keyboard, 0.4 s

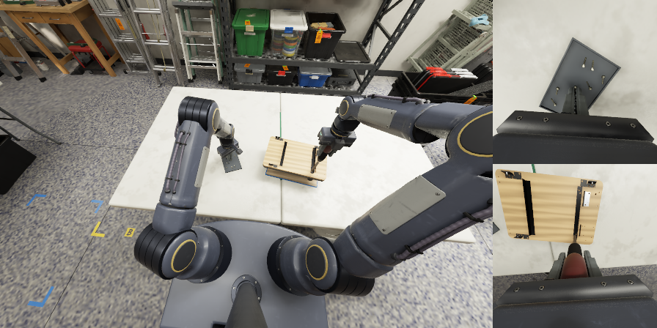R 319 543 388, 0 100 -1, 99 0 -10, 35. L -96 783 523, 0 100 0, -76 0 -66, 2. Base. Camera 798, 0 85 53, 100 0 0

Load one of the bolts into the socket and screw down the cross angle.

R> d1 f1 w1 x34 L> x2
